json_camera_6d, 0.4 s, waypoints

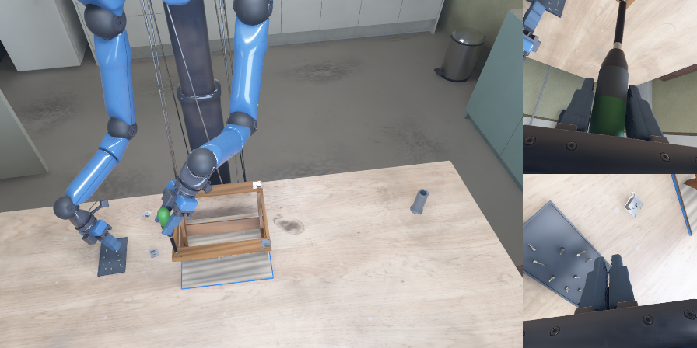R -509 250 1416, 48 64 60, 83 -11 -54, 8. L -272 142 1139, -53 78 35, 54 62 -57, 39. Base. Camera 2051, -3 -67 -74
{"right": {"position": [-0.509, 0.250, 1.416], "rotation": [0.286, -0.757, 0.588, 0.832, -0.109, -0.544], "gripper": 0.008}, "left": {"position": [-0.272, 0.142, 1.139], "rotation": [0.658, 0.116, 0.744, 0.536, 0.621, -0.572], "gripper": 0.039}, "base": [0.000, 0.000, 0.000]}

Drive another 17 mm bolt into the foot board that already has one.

{"right": {"position": [-0.550, 0.255, 1.446], "rotation": [-0.125, -0.544, 0.829, 0.961, -0.274, -0.034], "gripper": 0.009}, "left": {"position": [-0.272, 0.141, 1.139], "rotation": [0.658, 0.116, 0.744, 0.535, 0.623, -0.571], "gripper": 0.029}, "base": [0.000, 0.000, 0.000]}
